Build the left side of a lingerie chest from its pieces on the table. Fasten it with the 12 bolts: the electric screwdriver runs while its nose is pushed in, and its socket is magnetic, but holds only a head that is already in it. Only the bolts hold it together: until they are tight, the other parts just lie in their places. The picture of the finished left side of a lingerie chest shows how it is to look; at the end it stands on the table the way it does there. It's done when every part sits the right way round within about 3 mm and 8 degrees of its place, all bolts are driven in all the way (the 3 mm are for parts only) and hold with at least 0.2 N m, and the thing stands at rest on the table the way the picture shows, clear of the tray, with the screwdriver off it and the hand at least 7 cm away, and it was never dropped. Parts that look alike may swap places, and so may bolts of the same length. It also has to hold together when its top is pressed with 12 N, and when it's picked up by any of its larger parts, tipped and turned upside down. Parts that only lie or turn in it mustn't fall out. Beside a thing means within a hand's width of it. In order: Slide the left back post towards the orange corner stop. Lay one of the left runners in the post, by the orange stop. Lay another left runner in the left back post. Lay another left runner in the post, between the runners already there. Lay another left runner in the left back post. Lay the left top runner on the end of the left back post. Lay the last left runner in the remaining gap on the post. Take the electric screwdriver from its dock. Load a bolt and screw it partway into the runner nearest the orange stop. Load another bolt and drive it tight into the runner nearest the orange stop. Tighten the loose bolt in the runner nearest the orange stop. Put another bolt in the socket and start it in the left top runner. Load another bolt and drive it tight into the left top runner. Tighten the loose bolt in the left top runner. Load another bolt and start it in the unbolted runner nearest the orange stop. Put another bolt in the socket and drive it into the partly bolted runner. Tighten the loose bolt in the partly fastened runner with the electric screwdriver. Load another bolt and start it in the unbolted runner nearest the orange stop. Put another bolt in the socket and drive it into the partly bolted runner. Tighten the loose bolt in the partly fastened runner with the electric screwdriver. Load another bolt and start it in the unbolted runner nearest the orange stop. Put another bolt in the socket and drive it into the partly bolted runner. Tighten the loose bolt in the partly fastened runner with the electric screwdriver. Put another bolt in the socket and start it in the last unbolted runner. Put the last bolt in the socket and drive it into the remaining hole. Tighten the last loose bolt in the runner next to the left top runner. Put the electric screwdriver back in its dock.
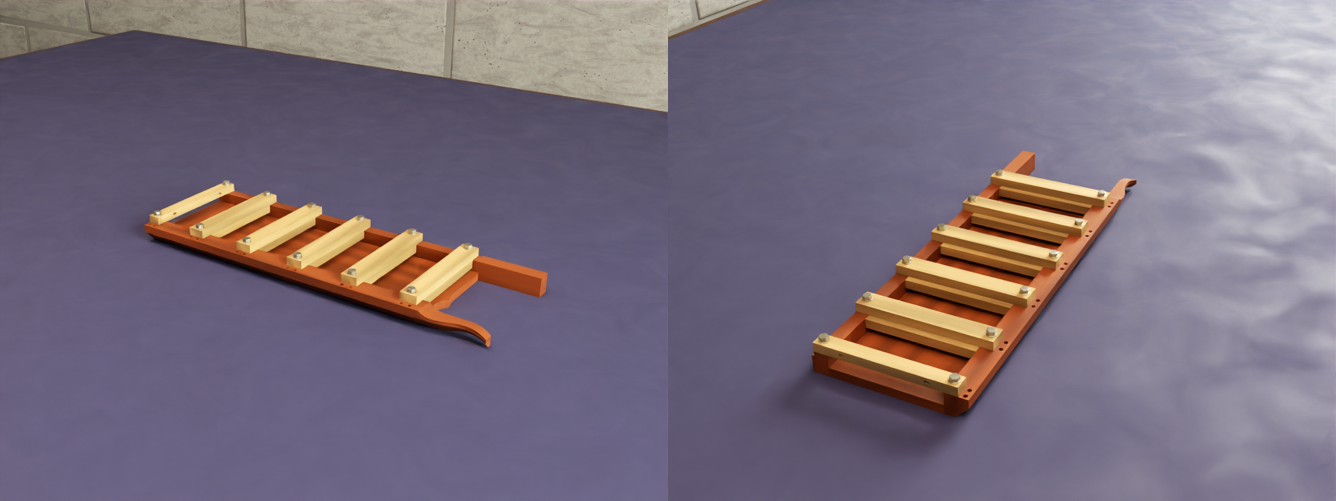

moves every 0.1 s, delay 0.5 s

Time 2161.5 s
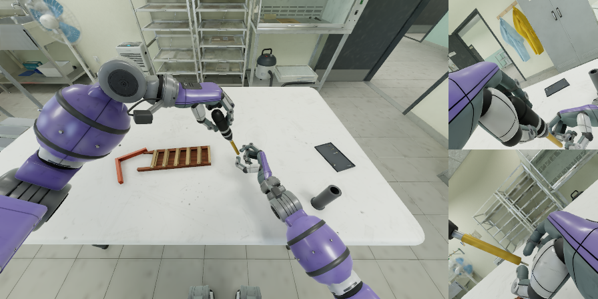C550 R511606334411509544542481589008t518532606i518565608m506543574r490540565e575603224 L499565328540591510415541466022t515475625i524438625m506439625r490457556e408569278 E500550

R506498495499499499500 L493492499
R492496495496498496500 L485499500
R478494496493498493500 L474506502
R471492497490497490500 L464511505i498510497
R469492498488495489500e507497524 L456513506501500500500
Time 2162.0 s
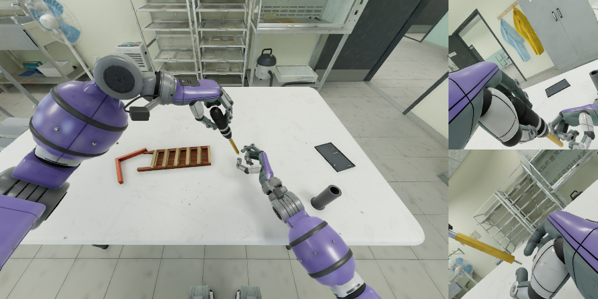C550 R514606333411509544542481589011t518529606i518566608m506543574r490540566e577602223 L498563328540591510415541466022t515475624i524438625m506439626r490457556e408568278 E500550

R471493498488495488500 L453513506
R473494498489496488500 L452512506
R475494497490496490500e498498530 L451510506500500500500
R477494497491496492500 L450509506
R480496498493497493500 L449509506
